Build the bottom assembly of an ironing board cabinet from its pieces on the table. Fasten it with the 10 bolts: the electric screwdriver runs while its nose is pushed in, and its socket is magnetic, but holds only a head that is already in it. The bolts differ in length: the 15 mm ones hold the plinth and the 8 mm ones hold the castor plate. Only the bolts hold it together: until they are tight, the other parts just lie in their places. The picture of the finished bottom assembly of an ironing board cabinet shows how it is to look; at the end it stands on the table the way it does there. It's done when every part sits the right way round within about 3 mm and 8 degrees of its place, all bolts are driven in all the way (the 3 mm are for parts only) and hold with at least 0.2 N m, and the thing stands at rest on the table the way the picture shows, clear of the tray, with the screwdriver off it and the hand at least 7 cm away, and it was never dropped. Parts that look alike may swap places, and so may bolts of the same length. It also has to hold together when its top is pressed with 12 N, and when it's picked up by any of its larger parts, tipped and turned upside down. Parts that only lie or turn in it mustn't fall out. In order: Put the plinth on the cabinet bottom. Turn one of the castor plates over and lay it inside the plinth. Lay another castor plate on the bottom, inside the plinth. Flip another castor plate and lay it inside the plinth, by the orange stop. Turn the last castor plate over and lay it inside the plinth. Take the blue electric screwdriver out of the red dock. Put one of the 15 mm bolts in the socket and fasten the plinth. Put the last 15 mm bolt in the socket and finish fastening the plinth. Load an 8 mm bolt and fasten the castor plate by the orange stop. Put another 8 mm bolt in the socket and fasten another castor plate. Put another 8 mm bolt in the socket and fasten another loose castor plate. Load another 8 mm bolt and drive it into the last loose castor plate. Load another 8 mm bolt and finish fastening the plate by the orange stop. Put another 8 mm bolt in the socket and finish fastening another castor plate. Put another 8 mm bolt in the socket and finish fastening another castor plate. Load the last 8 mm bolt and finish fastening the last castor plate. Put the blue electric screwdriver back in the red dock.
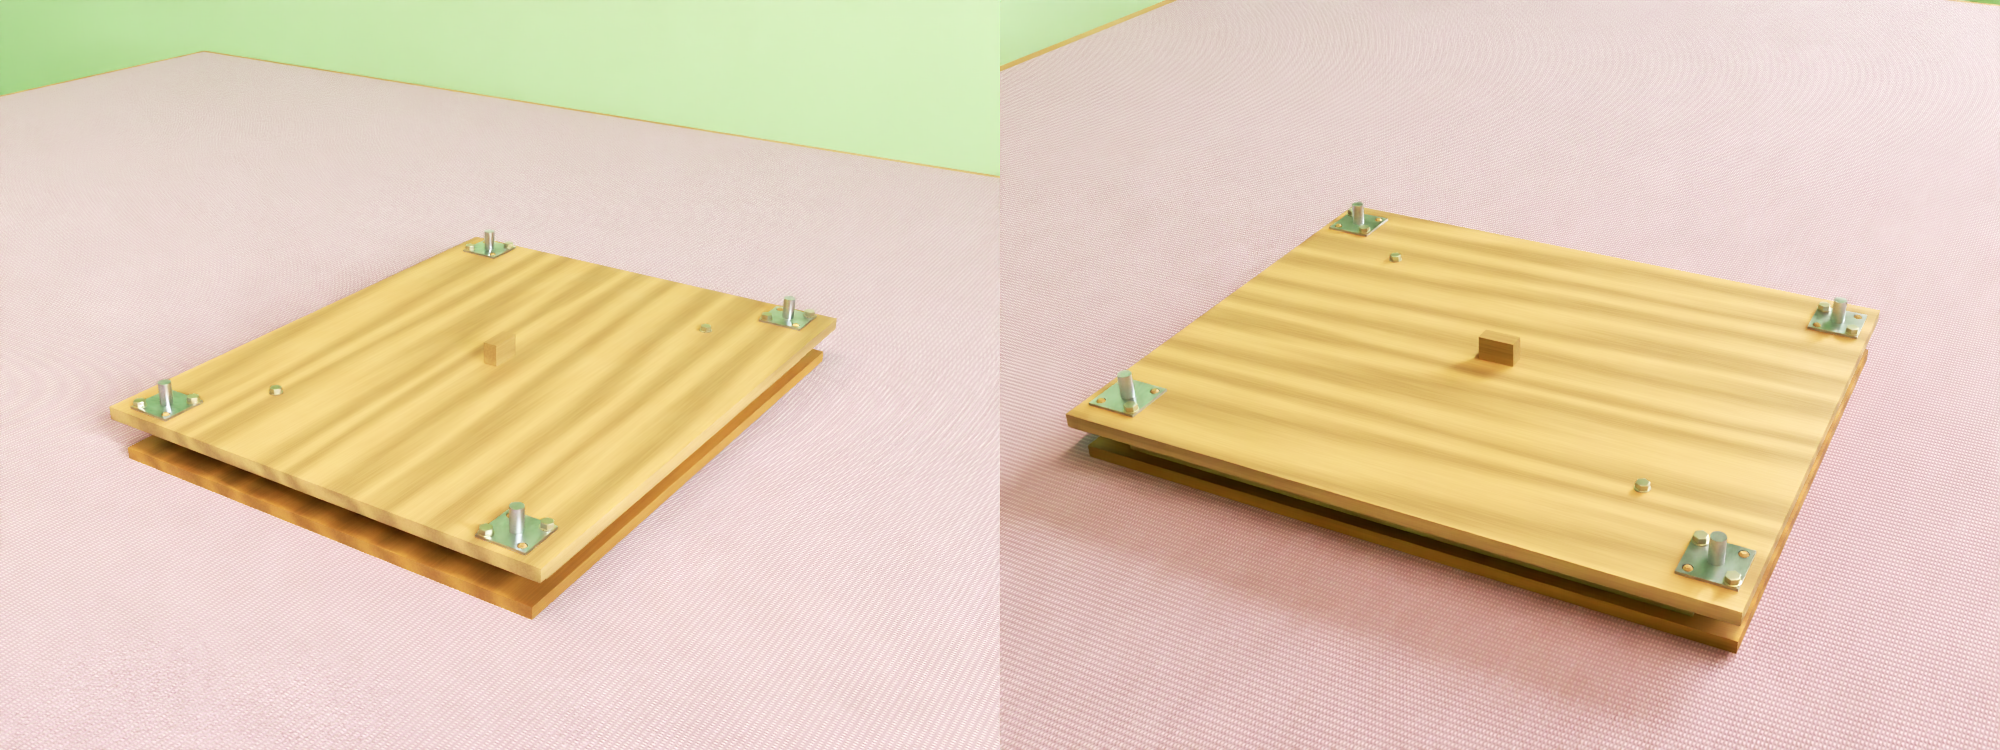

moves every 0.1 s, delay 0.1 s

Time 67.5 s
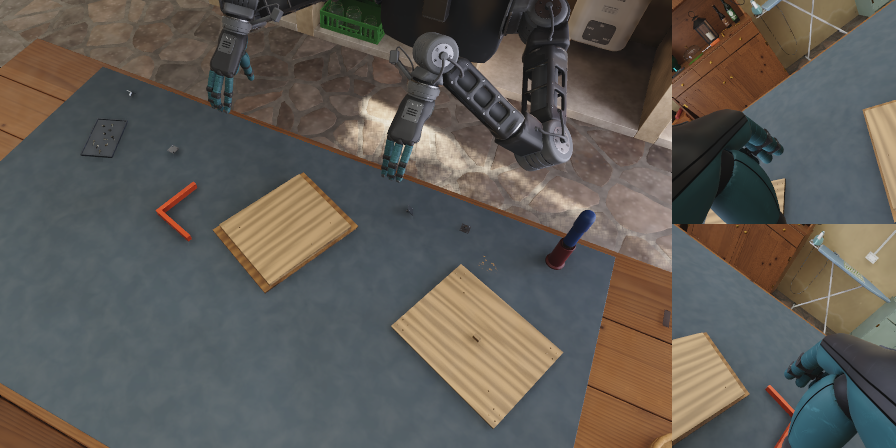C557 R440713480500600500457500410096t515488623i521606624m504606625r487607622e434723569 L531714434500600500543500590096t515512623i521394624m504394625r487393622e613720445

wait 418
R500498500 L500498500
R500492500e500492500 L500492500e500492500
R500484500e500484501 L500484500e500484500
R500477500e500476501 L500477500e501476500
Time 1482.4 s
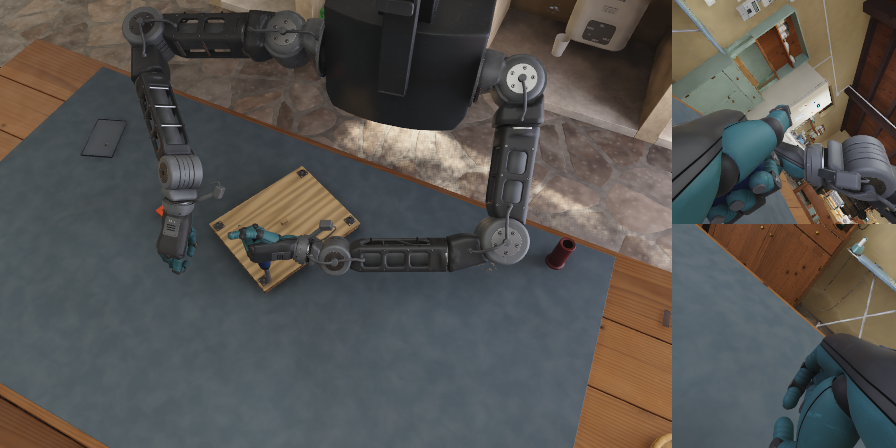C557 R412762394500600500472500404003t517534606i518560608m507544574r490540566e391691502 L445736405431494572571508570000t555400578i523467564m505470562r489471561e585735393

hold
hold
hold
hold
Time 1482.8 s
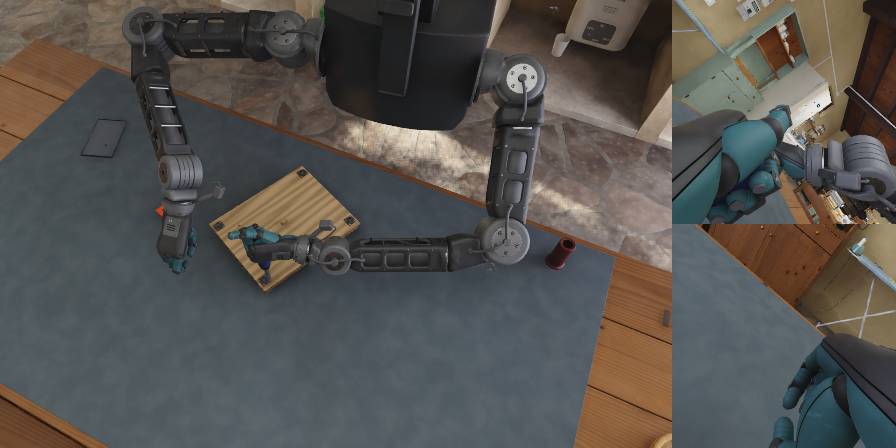C557 R412762394500600500472500404003t517534606i518560608m507544574r490540566e391691502 L445736405431494572571508570000t555400578i523467564m505470562r489471561e585735393

hold
hold
hold
hold
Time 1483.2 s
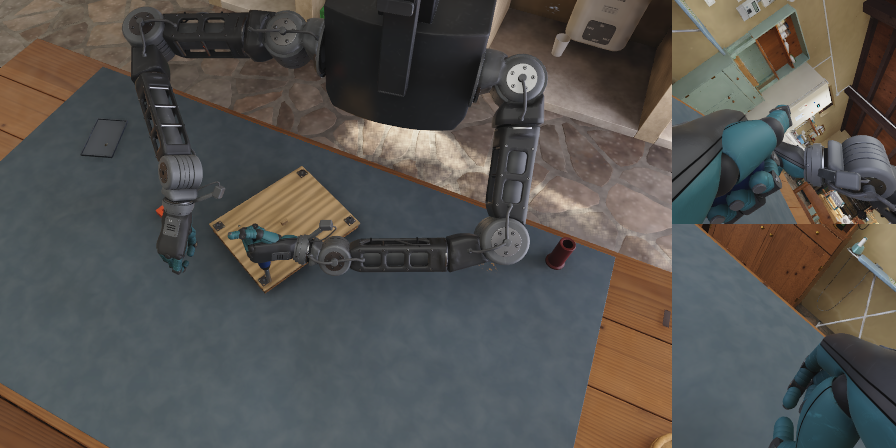C557 R412762394500600500472500404003t517534606i518560608m507544574r490540566e391691502 L445736405431494572571508570000t555400578i523467564m505470562r489471561e585735393

hold
hold
hold
hold
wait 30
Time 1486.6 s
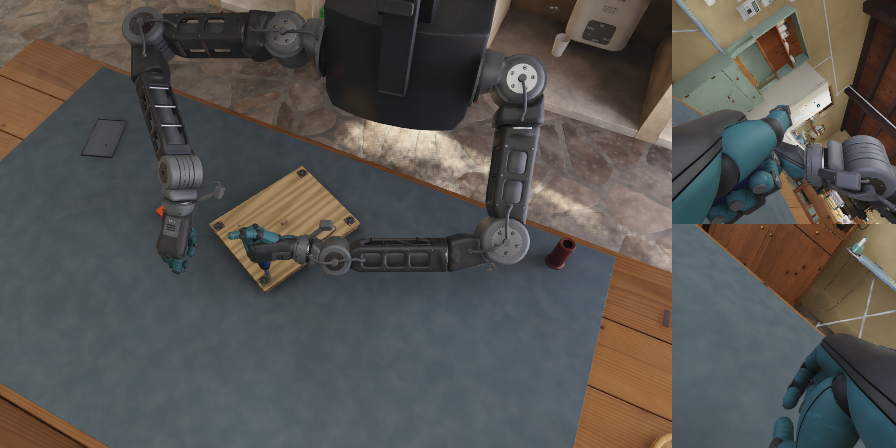C557 R412762394500600500472500404003t517534606i518560608m507544574r490540566e391691502 L445736405431494572571508570000t555400578i523467564m505470562r489471561e585735393

hold
hold
hold
hold
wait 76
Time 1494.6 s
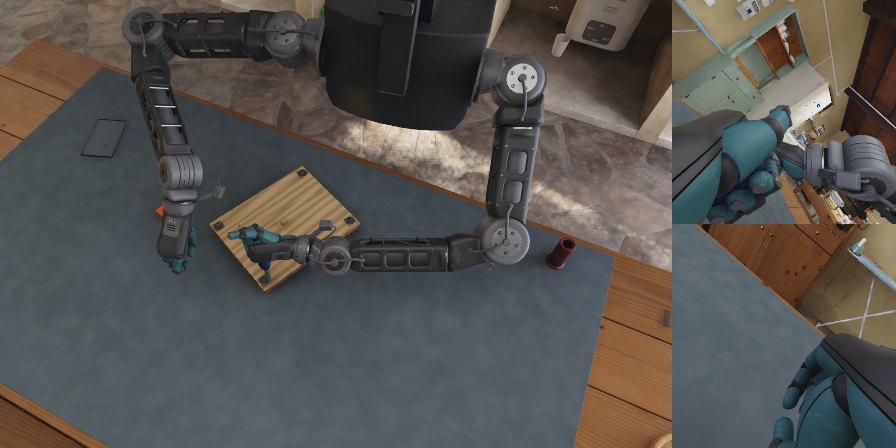C557 R412762394500600500472500404003t517534606i518560608m507544574r490540566e391691502 L445736405431494572571508570000t555400578i523467564m505470562r489471561e585735393

hold
hold
hold
hold
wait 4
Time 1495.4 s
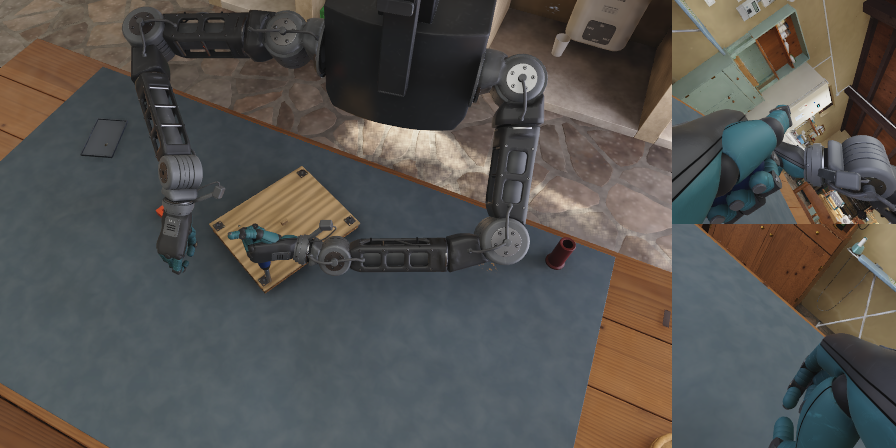C557 R412762394500600500472500404003t517534606i518560608m507544574r490540566e391691502 L445736405431494572571508570000t555400578i523467564m505470562r489471561e585735393

hold
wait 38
L502506499
L502503499
L502499499
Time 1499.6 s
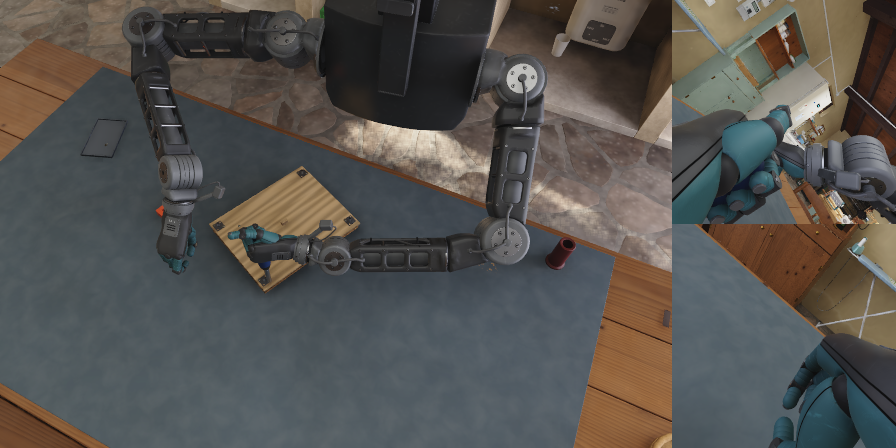C557 R412762394500600500472500404003t517534606i518560608m507544574r490540566e391691502 L445736405431494572571508570000t555400578i523467564m505470562r489471561e585735393

L501495499
L501491499
L500482500r500498496
L499472500
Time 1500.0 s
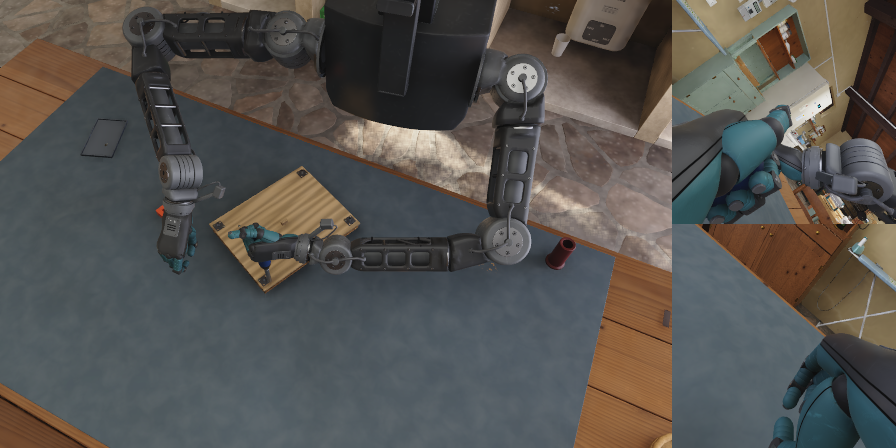C557 R413762394500600500472500404003t517534606i518560608m507544574r490540566e391691502 L446734405430493571571507570000t555400578i522467563m505470562r489471561e585735392

L499468500
L500468500
L500473501
L499482500
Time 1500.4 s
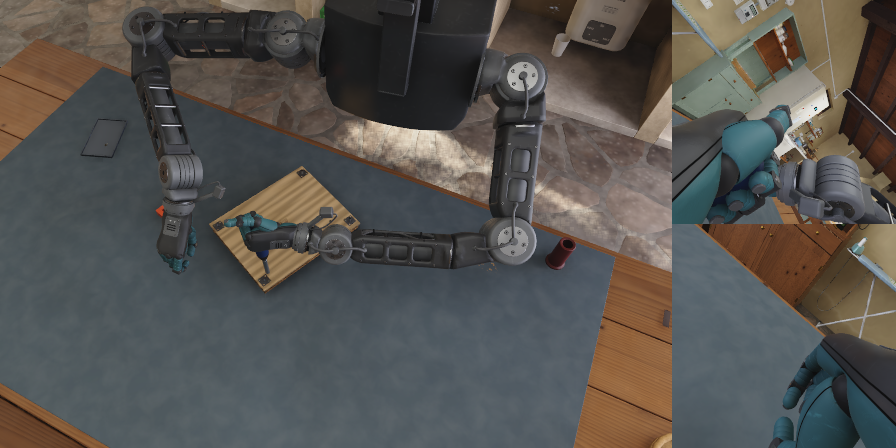C557 R413762394500600500473500404003t517534606i518560608m507544574r490540566e391691502 L445722405430492571571507570000t555400578i522467563m505470562r489471561e586730389

L499491500
hold
hold
hold
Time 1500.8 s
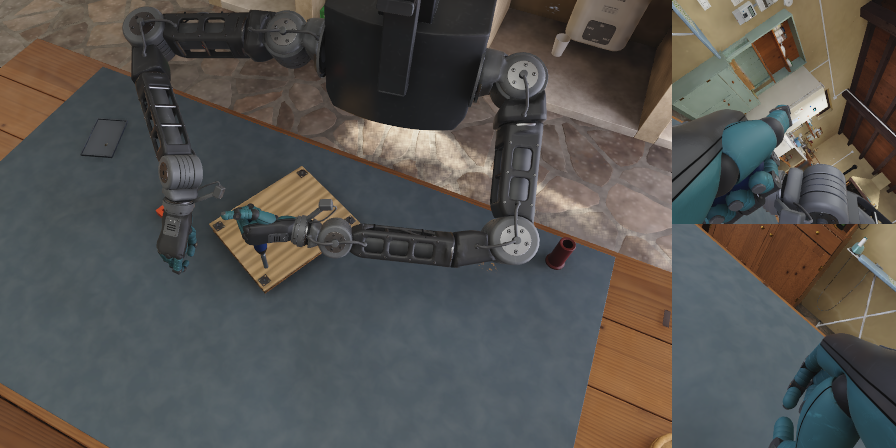C557 R413762394500600500472500404003t517534606i518560608m507544574r490540566e391691502 L445717405430492571571507570000t555400578i522467563m505470562r489471561e585727387

hold
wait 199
R496501503499505496500
R490502508499512490500
R485503513499519485500
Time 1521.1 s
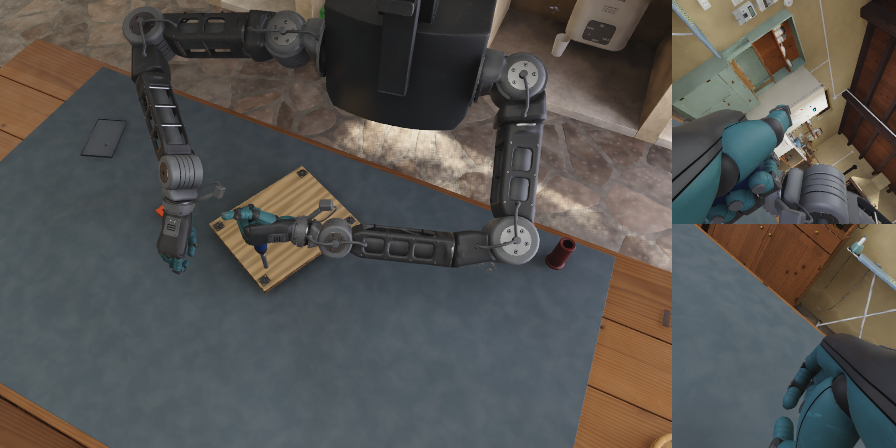C557 R412762395502600500470500405003t517534606i518560608m507544574r490540566e391691503 L445717405430492571571507570000t555400578i522467563m505470562r489471561e586727387

R482504516499524482500
R482506516498526481500
R482507517498527481500
R482507517498527481500
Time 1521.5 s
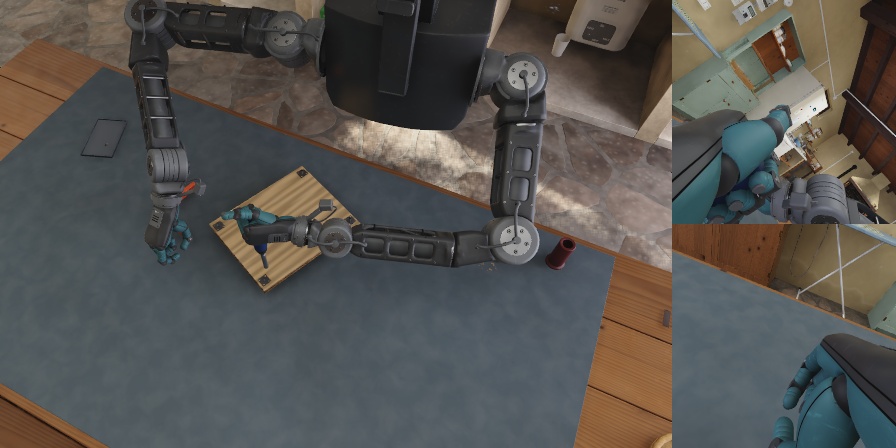C557 R407763400525597493443509418003t517534606i518560608m507544574r490540566e392686509 L445717405431492571571507570000t555400578i522467563m505470562r489471561e586727387

R481506518498527481500
R481506518498527481500
R481506518498527481500
R483506518498527482500
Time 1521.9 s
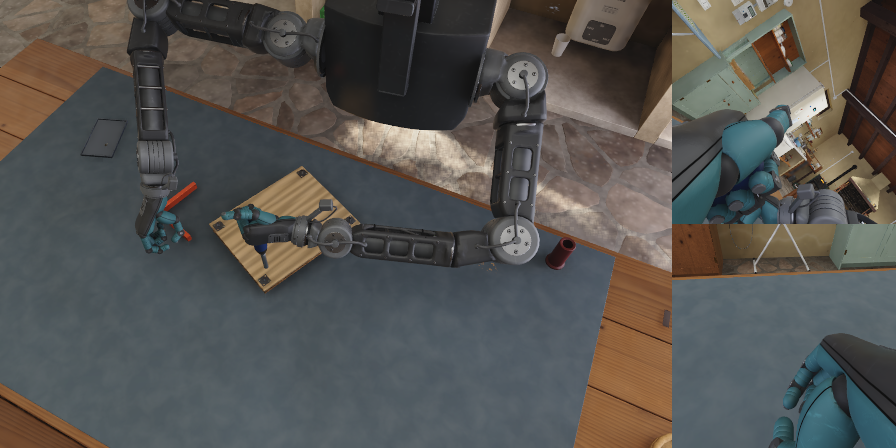C557 R400766407545586476421526445003t517534606i518560608m507544574r490540566e394681516 L445717405431492571571507570000t555400578i522467563m505470562r489471561e586727387

R485506518498527482500
R485507518498527482500
R484507518498527482500
R484506519498527482500e505496512
